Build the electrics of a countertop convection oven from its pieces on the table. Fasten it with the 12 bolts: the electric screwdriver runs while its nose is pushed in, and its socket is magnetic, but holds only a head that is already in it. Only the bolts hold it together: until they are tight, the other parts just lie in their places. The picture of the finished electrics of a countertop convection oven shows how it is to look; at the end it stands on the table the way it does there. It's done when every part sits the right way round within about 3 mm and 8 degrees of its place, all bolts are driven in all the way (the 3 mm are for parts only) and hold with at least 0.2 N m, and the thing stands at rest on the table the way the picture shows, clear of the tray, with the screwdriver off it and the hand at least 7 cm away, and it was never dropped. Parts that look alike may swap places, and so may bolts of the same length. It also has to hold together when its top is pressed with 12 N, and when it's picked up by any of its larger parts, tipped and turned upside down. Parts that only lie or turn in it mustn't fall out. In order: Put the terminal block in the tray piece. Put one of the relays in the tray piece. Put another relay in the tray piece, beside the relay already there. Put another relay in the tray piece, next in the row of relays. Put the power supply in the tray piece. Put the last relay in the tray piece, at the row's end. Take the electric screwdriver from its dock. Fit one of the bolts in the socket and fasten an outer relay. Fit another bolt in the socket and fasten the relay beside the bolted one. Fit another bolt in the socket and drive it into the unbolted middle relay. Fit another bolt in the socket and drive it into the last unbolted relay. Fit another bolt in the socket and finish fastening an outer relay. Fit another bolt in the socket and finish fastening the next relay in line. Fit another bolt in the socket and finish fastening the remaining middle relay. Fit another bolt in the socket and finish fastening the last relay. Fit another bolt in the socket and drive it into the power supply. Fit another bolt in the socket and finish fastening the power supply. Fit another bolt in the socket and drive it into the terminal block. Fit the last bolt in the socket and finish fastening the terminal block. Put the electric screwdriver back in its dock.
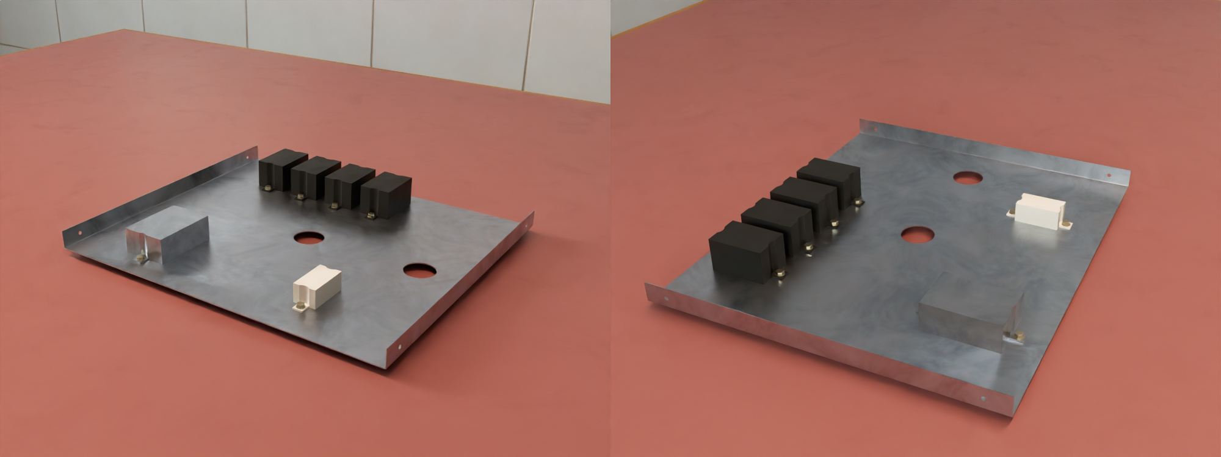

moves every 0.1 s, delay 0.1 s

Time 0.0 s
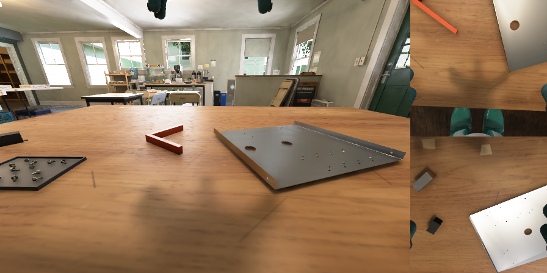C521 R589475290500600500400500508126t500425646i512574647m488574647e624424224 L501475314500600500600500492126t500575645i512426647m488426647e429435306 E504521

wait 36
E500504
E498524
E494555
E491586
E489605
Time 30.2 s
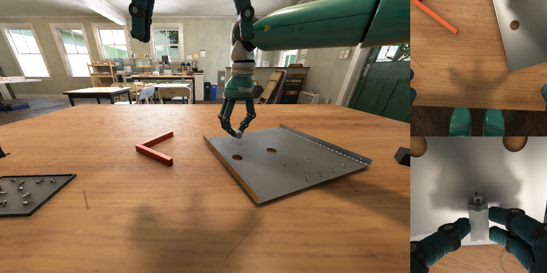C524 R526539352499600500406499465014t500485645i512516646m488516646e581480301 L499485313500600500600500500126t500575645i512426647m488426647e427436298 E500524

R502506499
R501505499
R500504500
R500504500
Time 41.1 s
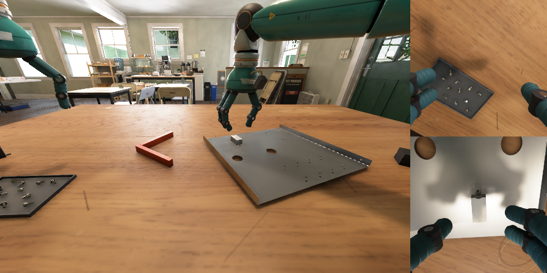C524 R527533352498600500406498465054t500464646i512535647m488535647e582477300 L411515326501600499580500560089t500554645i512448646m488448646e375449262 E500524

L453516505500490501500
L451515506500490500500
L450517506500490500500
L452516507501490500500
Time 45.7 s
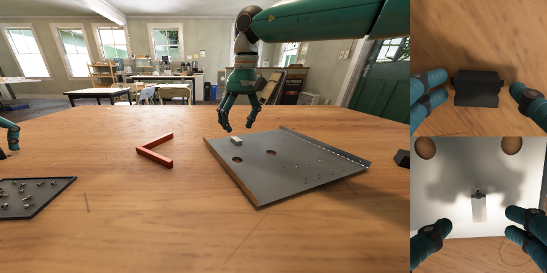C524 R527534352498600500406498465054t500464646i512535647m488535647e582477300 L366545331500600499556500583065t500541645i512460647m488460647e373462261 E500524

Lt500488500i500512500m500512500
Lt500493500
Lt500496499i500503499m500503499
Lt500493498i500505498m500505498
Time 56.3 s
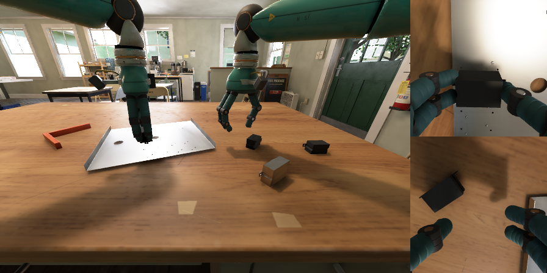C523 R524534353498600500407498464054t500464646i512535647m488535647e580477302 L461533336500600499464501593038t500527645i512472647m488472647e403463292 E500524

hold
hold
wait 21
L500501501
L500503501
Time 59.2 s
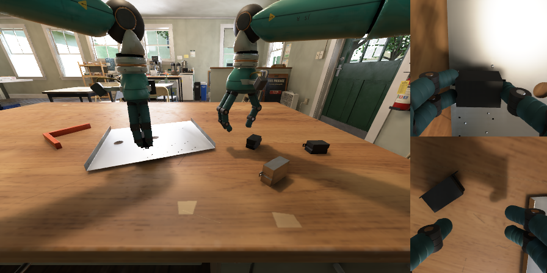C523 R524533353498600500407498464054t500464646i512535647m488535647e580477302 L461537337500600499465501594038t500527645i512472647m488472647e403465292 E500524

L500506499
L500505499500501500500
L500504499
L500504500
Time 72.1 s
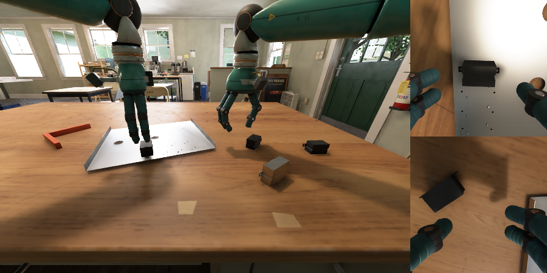C523 R524533353498600500407498464054t500464646i512535647m488535647e580477302 L461531336500600499466501594079t500549646i512453647m488453647e402463291 E500524

R523498496500485500500t500497500i500503500m500503500
R535498493500478500500i500503500m500503500
R543499491500473499500t500495500i500505500m500505500
R547499491500469499500t500497500i500503500m500503500
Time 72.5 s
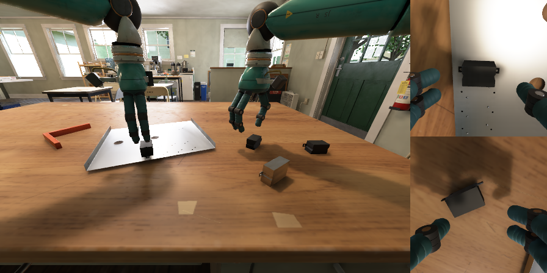C523 R534533351498600500417499445060t500461646i512538647m488538647e589476299 L461532336500600499466501594079t500549646i512453647m488453647e402463291 E500524

R548498492500468500500t500495500i500505500m500505500
R548497493500467500500m500503500
R548496492500467499500
R549496492500467499500i500501500
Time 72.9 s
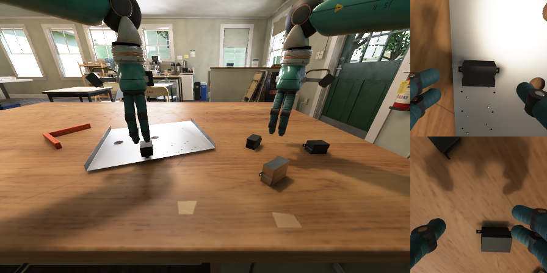C523 R554532348499600500451499413069t500456646i512543647m488543647e604474292 L461531336500600499466501594079t500549646i512453647m488453647e402463291 E500524

R545497493500470499500
R539498493500473500500
R528499494500481500500
R517498495500488499500
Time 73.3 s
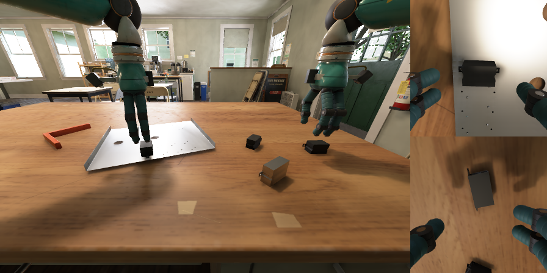C523 R574531345500600500495500400071t500455646i512543647m488543647e616470283 L461531336500600499466501594079t500549646i512453647m488453647e402463291 E500524

R508499497
hold
R500500500500500500500
hold
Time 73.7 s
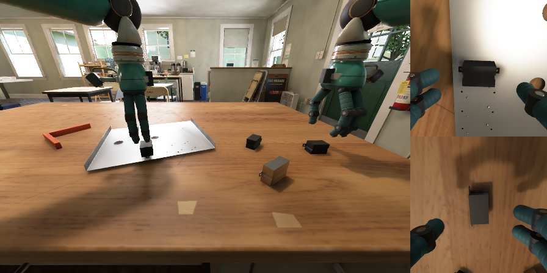C523 R578530343500600500506500400071t500455646i512543647m488543647e619470281 L461532336500600499466501594079t500549646i512453647m488453647e402463291 E500524

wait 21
R500501500
R500503500t500504500i500497500m500497500
R500507500t500509499i500493500m500493500
R499513500t500514498i500489499m500489499
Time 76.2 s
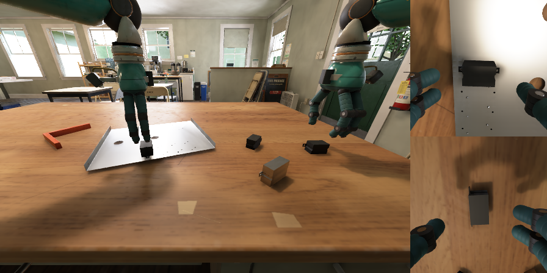C523 R578531344500600500505500400068t500457646i512542647m488542647e619470281 L461531336500600499466501594079t500549646i512453647m488453647e402463291 E500524

R499517499t500513498i500489499m500489499
R499521500t500514497i500487498m500487498
R499522501t500510499i500490499m500490499
R499518500t500495502i500502501m500502501
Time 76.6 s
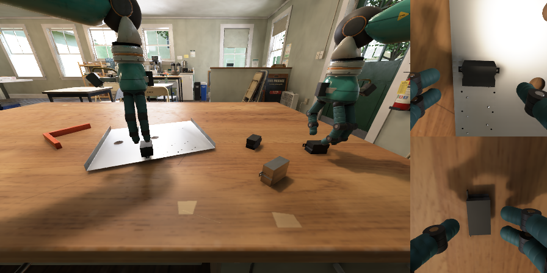C523 R578539344501600500505500400037t500474643i512528645m488528645e618473281 L461531336500600499466501594079t500549646i512453647m488453647e402463291 E500524

R500512499
R500508499
R499505500
hold
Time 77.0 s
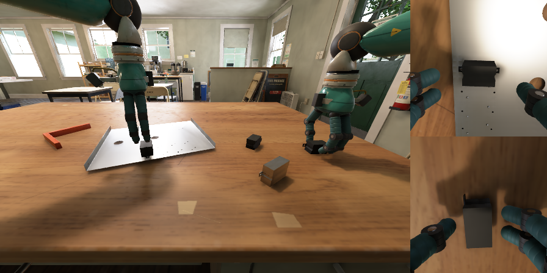C523 R578544343501600500505500400047t500467645i512532646m488531646e618476281 L461531336500600499466501594079t500549646i512453647m488453647e402463291 E500524

Rm500501500
Rt500504500i500496500m500496500
Rt500512500i500488500m500488500
Rt500512500
Rt500512500i500488500m500488500
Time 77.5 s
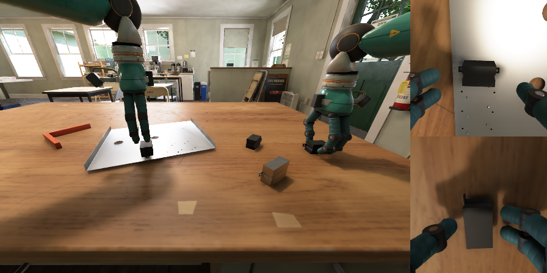C523 R578544343501600500505500400039t500471646i512528647m488528647e618476281 L461531336500600499466501594079t500549646i512453647m488453647e402463291 E500524

Rt500502500i500498500m500498500
Rt500506498i500495499m500495499
Rt500512495i500492497m500491497
Rt500515494i500489496m500489496
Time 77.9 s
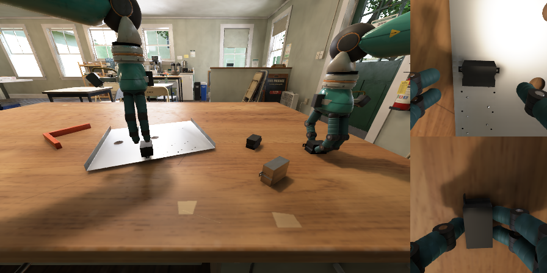C523 R578544343500600500505500400024t500479646i512520647m488520647e618476281 L461531336500600499466501594079t500549646i512453647m488453647e402463291 E500524

hold
Rt500514495i500488496m500488496
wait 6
R500497500
R500492500
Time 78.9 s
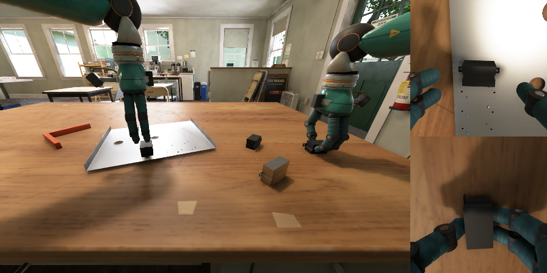C523 R578544343500600500505500400021t500481645i512519646m488519646e618476281 L461531336500600499466501594079t500549646i512453647m488453647e402463291 E500524

R499486500500501501500
R496482499499503501500
R489481497499507503500
R480483494498512506500
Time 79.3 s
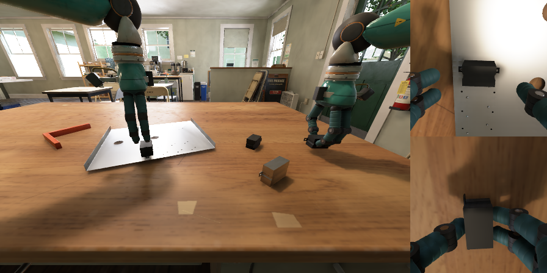C523 R577539343500600500503500400021t500481645i512519646m488519646e618474281 L461531336500600499466501594079t500549646i512453647m488453647e402463291 E500524

R471487491497518509500
R462492490497523511500
R456495488496526513500
R454496488494528514500e498505502 L500499500t500501500i500499500m500499500
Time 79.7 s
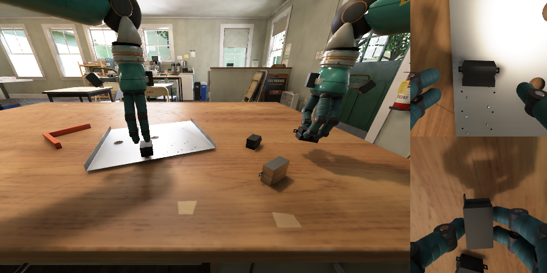C523 R565533339487599498478495403021t500481645i512519646m488519646e618474282 L461532336500600499466501594079t500549646i512453647m488453647e402463291 E500524

R454496489492528514500 L503496498501502497500
R456495490492526513500 L506492495501504493500t500503500i500497500m500497500
R455495488490527514500 L510485490501506486500
R455495486489527514500 L515478485501508479500t500503500i500497500m500497500
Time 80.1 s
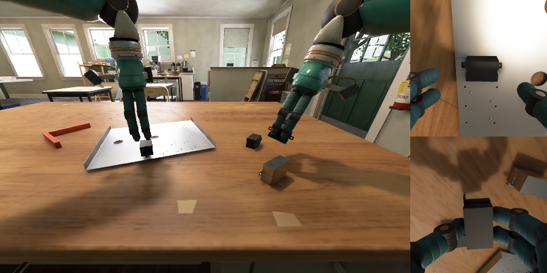C523 R544531334467594497444478420021t500481645i512519646m488519646e616476283 L462529335505600500469501595081t500550646i512452647m488452647e400462290 E500524

R455495486487526514500 L519471481503510472500t500503500i500497500m500497500
R456495487486524513500 L522467477505512468500
R455496487485524513500 L524469477505512469500
R456496488484523514500 L525475480505510472500e480508480
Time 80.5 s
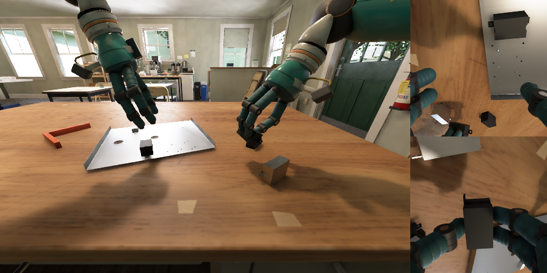C523 R524528328448585497425453453021t500481645i512519646m488519646e614481284 L471517328542591502485505599088t500553646i512448647m488448647e387463280 E500524

R461496489485520513500 L526487486504507478500
R467497491487517511500 L525499492503505485500
R475498493490513508500 L522509497501503492500
R484498496494508505500 L519515498
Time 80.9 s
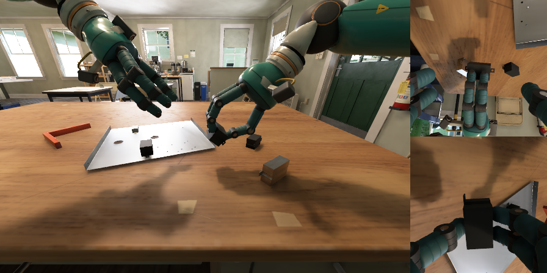C523 R507527323433574497427433489021t500481645i512519646m488519646e610488285 L483511321569572501497501600089t500554646i512448647m488448647e383468275 E500524

R492499498497504502500 L513514499
R498500499499501501500 L508509500
L504504501
hold
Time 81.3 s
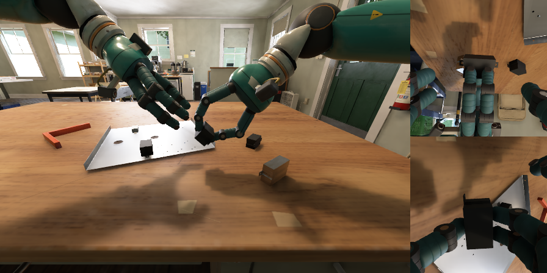C523 R502526321429571498429429499021t500481645i512519646m488519646e608489286 L489516321571571501498501600089t500554646i512448647m488448647e386472278 E500524

hold
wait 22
Lt500499500i500501500m500501500
L501502500
L502504500t500498500
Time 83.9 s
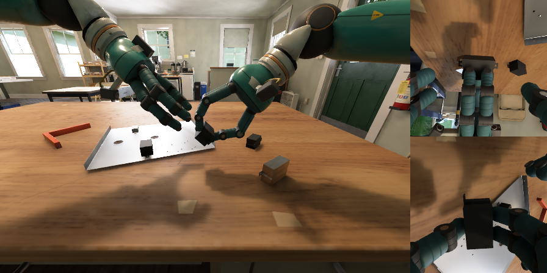C523 R502526321429571498429429499021t500481645i512519646m488519646e608489285 L489516321571571501498501600088t500553646i512448647m488448647e386472279 E500524

L506508500501500499500i500501500
L510512500501500498500t500495500i500504500m500503500
L513516500t500491500i500506500m500506500
L515518500500500499500t500489500i500509500m500509500
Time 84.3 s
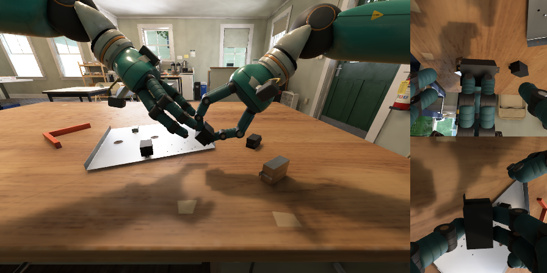C523 R502526321429571498429429499021t500481645i512519646m488519646e608489285 L493520321572570501498500600082t500550646i512450647m488450647e388475279 E500524

L514515500i500506500
L511511501t500492499i500507500m500507500
L507506501m500505500
L504504500t500504500i500501500m500501500
